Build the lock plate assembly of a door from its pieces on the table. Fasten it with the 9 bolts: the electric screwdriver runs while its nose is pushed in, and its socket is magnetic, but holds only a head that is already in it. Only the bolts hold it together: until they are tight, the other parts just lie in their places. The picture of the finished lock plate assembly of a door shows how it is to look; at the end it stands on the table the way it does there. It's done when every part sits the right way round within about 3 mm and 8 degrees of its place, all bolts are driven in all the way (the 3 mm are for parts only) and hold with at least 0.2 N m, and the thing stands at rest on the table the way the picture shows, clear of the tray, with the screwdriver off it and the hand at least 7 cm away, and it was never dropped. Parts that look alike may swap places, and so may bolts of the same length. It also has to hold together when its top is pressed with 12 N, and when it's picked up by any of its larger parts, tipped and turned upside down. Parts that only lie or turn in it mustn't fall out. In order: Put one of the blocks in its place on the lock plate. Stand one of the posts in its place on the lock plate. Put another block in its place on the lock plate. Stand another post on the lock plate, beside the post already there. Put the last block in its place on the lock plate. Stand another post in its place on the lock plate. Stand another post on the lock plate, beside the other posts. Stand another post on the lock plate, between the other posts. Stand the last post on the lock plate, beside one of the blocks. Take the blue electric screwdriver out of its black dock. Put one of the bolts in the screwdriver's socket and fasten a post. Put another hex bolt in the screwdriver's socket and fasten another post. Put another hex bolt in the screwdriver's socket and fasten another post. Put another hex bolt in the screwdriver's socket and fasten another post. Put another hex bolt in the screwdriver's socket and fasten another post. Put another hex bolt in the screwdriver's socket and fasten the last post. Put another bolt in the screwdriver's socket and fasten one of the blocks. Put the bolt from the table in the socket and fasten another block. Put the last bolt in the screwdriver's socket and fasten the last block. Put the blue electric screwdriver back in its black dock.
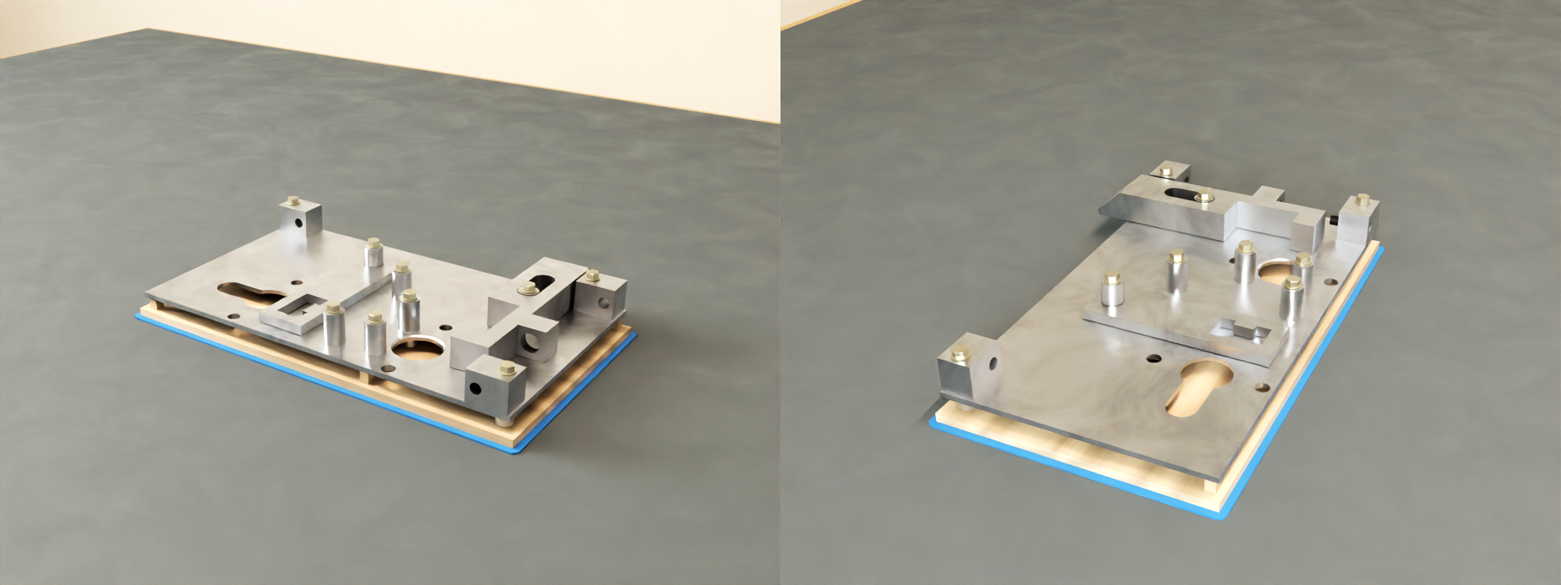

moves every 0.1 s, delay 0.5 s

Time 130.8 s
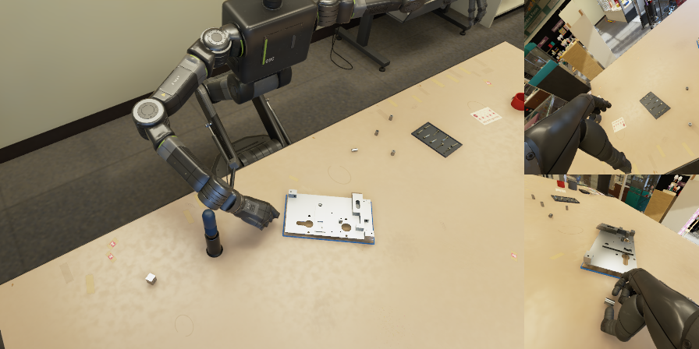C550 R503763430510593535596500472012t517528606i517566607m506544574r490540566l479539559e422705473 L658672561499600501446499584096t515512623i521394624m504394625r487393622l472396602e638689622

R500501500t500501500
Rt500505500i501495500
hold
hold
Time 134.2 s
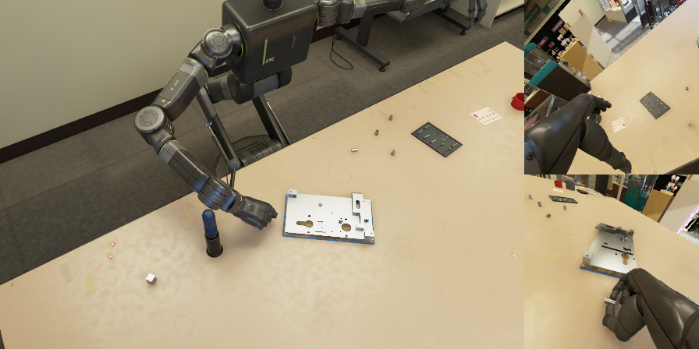C550 R503761429511593534596500471001t518534606i519556608m507544568r490541561l479540555e422713475 L658672561499600501446499584096t515512623i521394624m504394625r487393622l472396602e638689622

R525487495483502506500
R527490494483503506500
R529492493482503506500
R530493493482502506500
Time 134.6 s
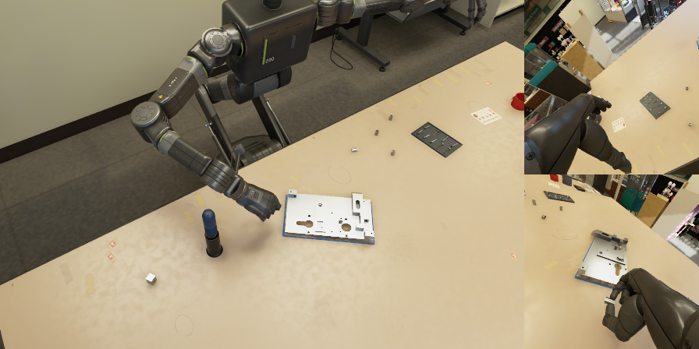C550 R507751428507598519595500468001t518534606i519556608m507544568r490541561l479540555e422709474 L658672561499600501446499584096t515512623i521394624m504394625r487393622l472396602e638689622

R530495493483502507500
R530497492483503507500
R532497492483503507500
R532499493483502507500
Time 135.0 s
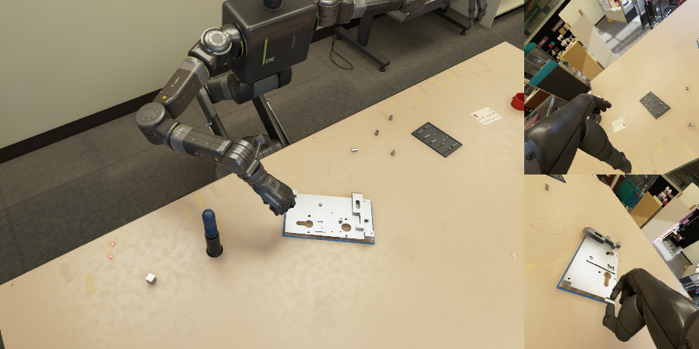C550 R517746424498600494594500465001t518534606i519556608m507544568r490541561l479540555e429708470 L658672561499600501446499584096t515512623i521394624m504394625r487393622l472396602e638689622

R533500492482502507500e538502492
R533501491482502507500
R534502491483502507500
R533506492484502508500
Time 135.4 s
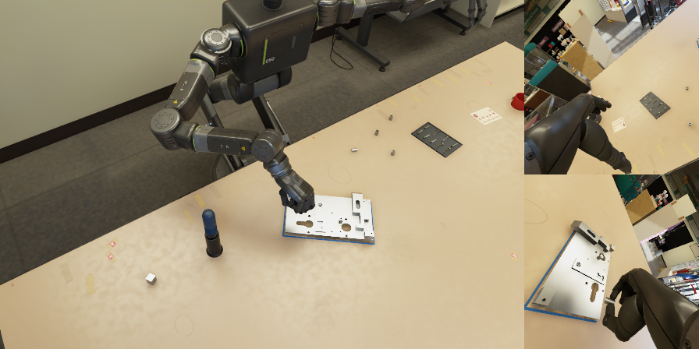C550 R530745419487595470592500461001t518534606i519556608m507544568r490541561l479540555e442710466 L658672561499600501446499584096t515512623i521394624m504394625r487393622l472396602e638689622

R532510492483503508500
R528513492484502507500
R520518495488501505500
R511520496492501504500
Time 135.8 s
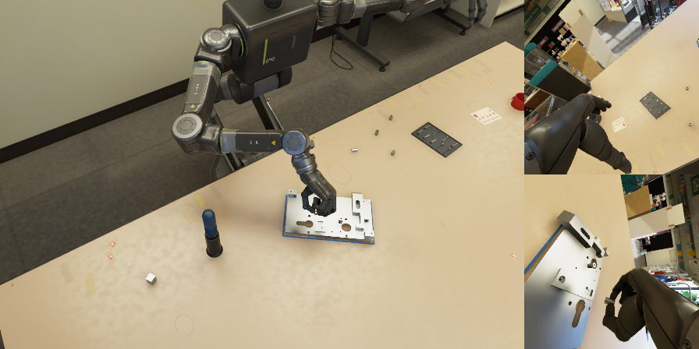C550 R544744415477583449591500458001t518534606i519556608m507544568r490541561l479540555e458711463 L658672561499600501446499584096t515512623i521394624m504394625r487393622l472396602e638689622

R503519498496501502500
R500514499
R498507500
hold
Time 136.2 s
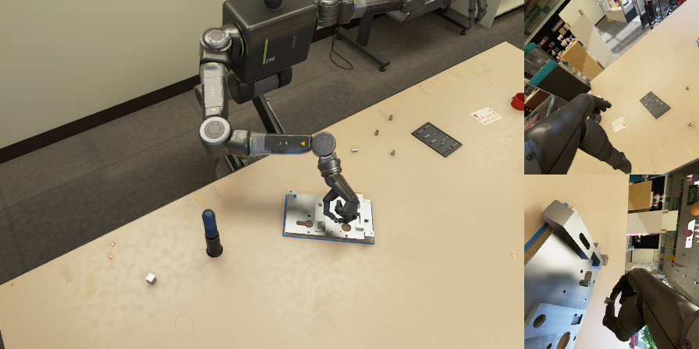C550 R556748411467568434589500455001t518534606i519556608m507544568r490541561l479540555e471714464 L658672561499600501446499584096t515512623i521394624m504394625r487393622l472396602e638689622

hold
hold
hold
Ri500498499
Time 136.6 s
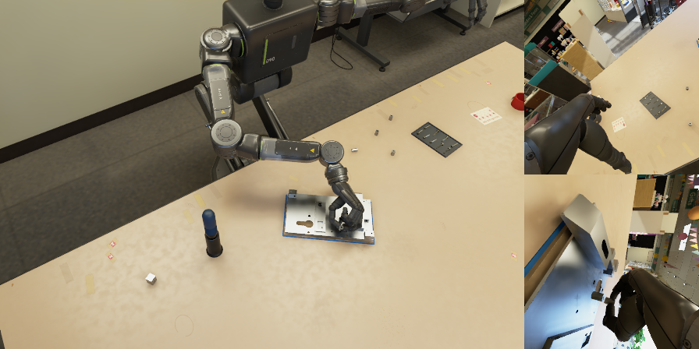C550 R559756410464562430589500454001t518534606i519556608m507544568r490541561l479540555e477718466 L658672561499600501446499584096t515512623i521394624m504394625r487393622l472396602e638689622

hold
hold
hold
hold
hold
Rt501502499
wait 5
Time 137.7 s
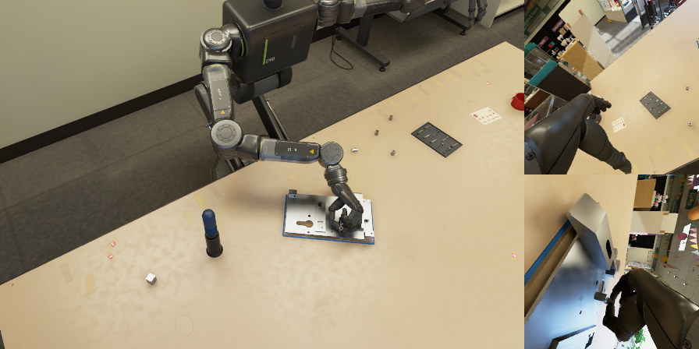C550 R559756410464562430589500454001t518534606i519556608m507544568r490541561l479540555e476718466 L658672561499600501446499584096t515512623i521394624m504394625r487393622l472396602e638689622

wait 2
R500501500
R500503500
R499504501
R499503501
Rt500501500i500499500
Rt500499500i500501500
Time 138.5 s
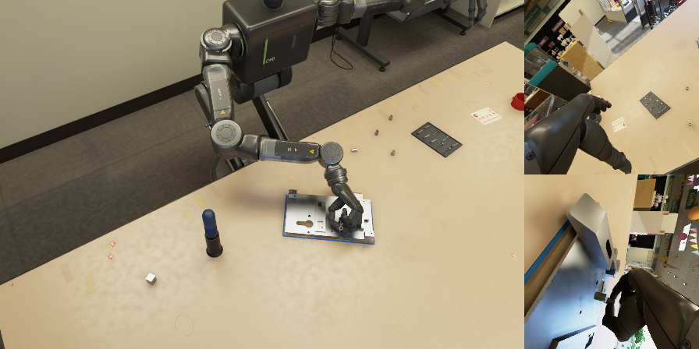C550 R559756410464562430589500454001t519534606i519556608m507544568r490541561l479540555e477718466 L658672561499600501446499584096t515512623i521394624m504394625r487393622l472396602e638689622

Rt500498500
Rt500498500i500502500
Rt500497500i500503499
Rt500494501i499507500m500500501r500500501l500500501
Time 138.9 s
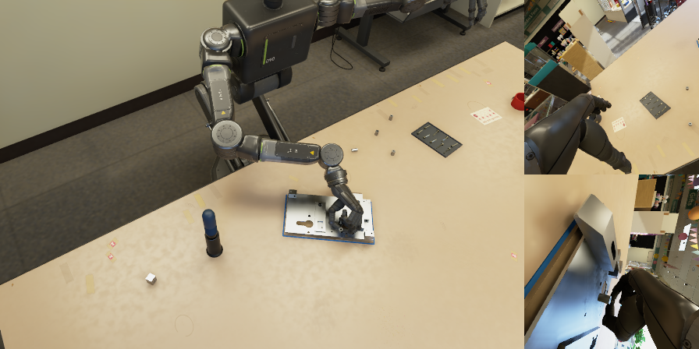C550 R559758410464562430589500454001t519534606i519556608m507544568r490541561l479540555e477719466 L658672561499600501446499584096t515512623i521394624m504394625r487393622l472396602e638689622

Rt499496500i499507500m500500503r500500502l500500502
Rt499499499m500500504l500499503
Rt499501499m500500504r500500502
Rr500500502l501499502
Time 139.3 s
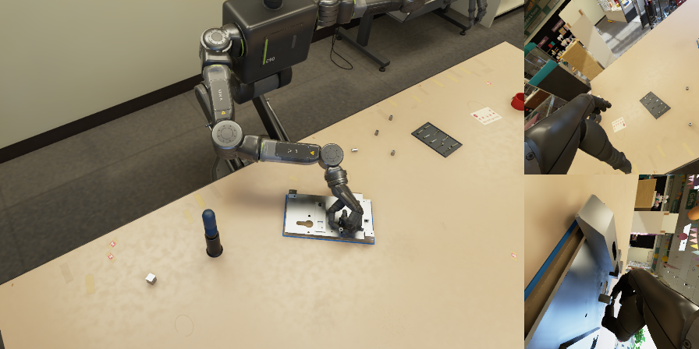C550 R559758410464562430589500454004t519532607i518558608m507544568r490541561l479540555e477719466 L658672561499600501446499584096t515512623i521394624m504394625r487393622l472396602e638689622

Rr500500502
Rm500500501
Rr500499501l500500501
Rr500499501
